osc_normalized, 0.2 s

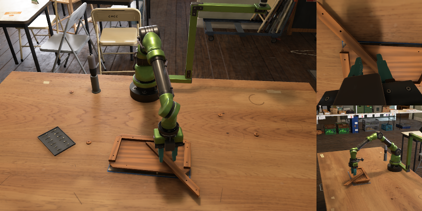R 508 125 85, 0 1 -100, 18 -98 -1, 36. Camera 1166 121 830, -79 -4 -61, -6 100 1

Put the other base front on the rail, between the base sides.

[-0.010, 0.057, -0.037, -0.013, -0.002, 0.370, 0.14]
